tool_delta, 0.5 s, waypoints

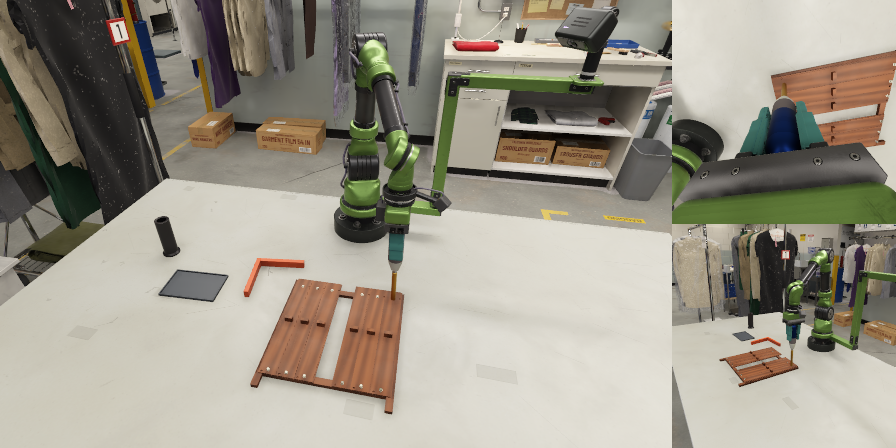R 126 529 678, 3 100 -3, -21 -3 -98, 34. Camera 691, -1 56 83, 100 2 0

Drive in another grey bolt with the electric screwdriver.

R474527499520517501490
